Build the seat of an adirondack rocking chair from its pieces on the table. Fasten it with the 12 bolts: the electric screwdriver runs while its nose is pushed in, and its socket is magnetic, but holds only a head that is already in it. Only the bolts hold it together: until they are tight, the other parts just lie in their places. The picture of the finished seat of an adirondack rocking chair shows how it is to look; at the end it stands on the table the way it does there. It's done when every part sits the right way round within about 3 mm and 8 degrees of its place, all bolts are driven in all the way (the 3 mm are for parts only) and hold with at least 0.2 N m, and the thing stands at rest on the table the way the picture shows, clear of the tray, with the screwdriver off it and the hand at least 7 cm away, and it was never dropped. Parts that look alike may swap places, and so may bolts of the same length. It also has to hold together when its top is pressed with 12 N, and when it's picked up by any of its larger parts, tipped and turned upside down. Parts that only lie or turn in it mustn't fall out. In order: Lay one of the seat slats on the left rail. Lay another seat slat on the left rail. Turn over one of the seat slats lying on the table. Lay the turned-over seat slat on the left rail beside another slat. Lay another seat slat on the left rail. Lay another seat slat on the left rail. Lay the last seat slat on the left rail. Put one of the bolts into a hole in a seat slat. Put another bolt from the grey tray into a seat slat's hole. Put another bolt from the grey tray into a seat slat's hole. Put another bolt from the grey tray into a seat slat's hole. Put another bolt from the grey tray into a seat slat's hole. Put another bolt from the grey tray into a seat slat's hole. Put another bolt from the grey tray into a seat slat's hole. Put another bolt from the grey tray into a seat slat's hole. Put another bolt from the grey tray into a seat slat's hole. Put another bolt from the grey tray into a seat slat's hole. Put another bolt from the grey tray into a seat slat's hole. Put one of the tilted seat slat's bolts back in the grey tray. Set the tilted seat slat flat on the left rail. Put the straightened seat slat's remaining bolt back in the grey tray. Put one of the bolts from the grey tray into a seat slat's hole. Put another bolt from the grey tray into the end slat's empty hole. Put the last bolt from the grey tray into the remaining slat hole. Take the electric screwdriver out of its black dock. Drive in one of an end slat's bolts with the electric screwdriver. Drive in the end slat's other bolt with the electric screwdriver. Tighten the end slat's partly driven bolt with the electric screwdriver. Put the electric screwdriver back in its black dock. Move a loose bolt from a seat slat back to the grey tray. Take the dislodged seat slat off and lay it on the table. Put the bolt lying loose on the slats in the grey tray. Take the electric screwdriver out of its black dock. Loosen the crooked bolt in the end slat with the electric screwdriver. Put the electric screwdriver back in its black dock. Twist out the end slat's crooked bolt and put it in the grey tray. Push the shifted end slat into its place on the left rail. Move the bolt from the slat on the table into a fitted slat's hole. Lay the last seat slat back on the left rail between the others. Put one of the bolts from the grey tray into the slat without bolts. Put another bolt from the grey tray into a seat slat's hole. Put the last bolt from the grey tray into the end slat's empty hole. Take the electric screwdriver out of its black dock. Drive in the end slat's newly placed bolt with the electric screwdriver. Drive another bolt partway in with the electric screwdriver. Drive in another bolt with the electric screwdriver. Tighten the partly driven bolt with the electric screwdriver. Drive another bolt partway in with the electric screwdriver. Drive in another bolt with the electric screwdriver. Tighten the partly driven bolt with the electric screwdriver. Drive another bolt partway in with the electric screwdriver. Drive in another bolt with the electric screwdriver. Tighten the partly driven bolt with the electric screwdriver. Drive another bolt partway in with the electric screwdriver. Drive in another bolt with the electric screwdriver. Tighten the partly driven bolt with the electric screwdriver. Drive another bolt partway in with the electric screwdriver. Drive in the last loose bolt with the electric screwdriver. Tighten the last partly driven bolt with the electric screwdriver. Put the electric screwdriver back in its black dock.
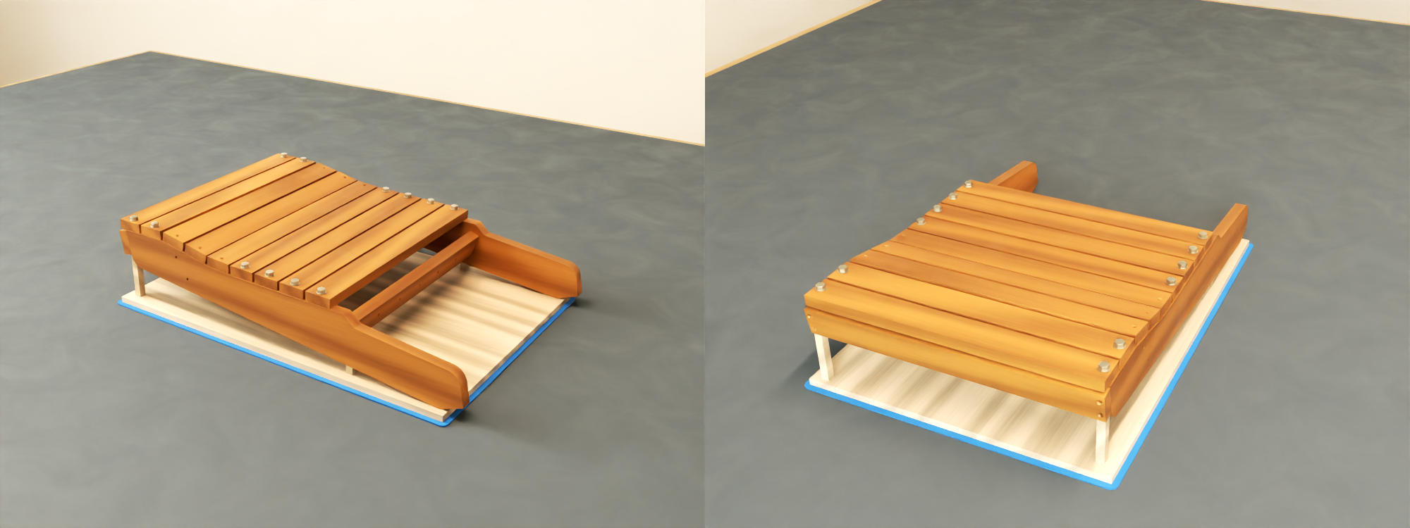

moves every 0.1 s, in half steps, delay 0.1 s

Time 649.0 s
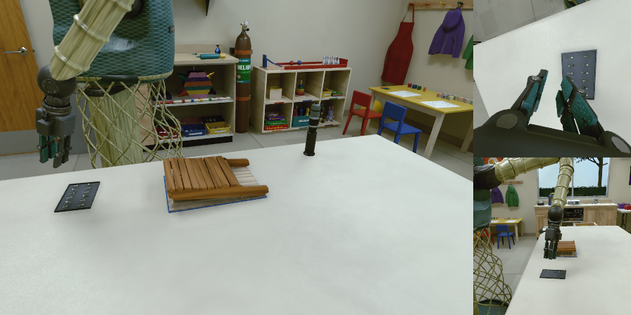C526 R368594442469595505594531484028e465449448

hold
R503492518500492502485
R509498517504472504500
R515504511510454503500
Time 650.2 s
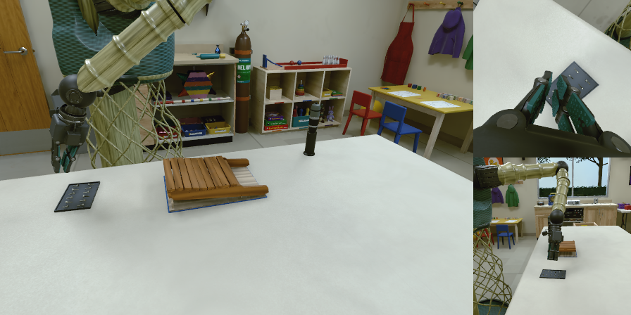C526 R374598440458591498566532568013e490472466

R514504507521440511500e550574567
R514504505523442511500
R512506501525442512500
R508510494525442512500e532576566
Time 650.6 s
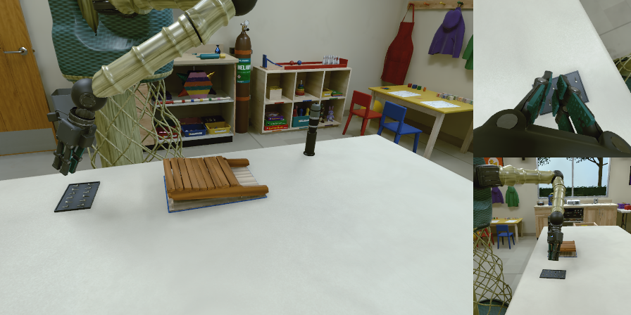C526 R376599440453588494532523592013e500486480

R508512494525444512500
R510510499523452513500
R514512503515468509500
R512514501508484503500
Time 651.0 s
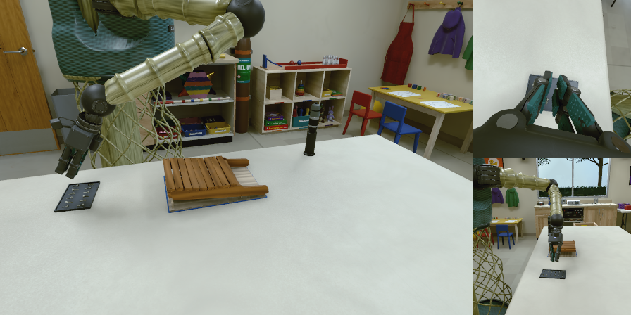C526 R379602439448585489485504599013e506501494

R508510500504494502500
R504504498500498500500
R500498500
hold
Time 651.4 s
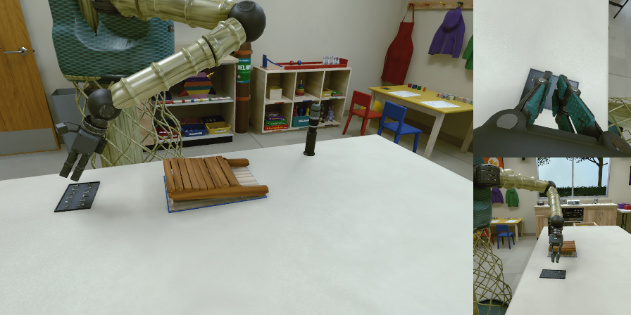C526 R381604439447584488477500597013e507504497

hold
hold
hold
hold
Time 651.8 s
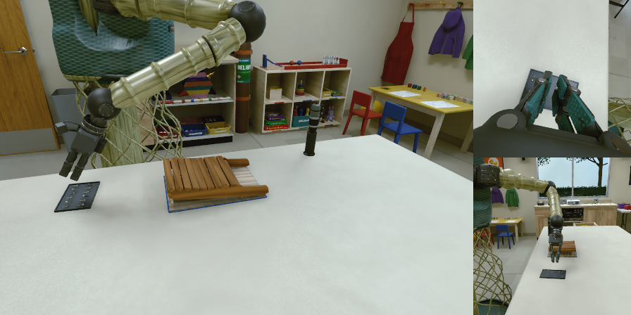C526 R380604439448584488477500597013e507504497

hold
hold
hold
hold
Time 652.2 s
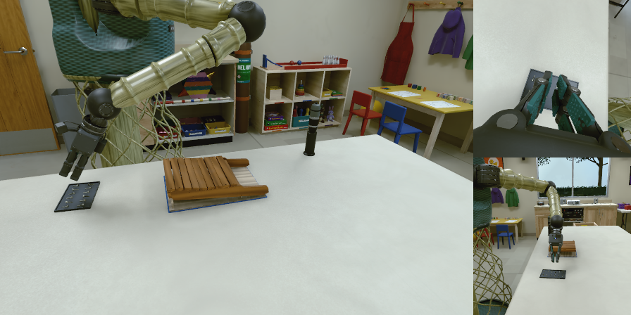C526 R380603440448584488477500597013e507504497

hold
hold
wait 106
R502504496502502498500
R507512486502504494500
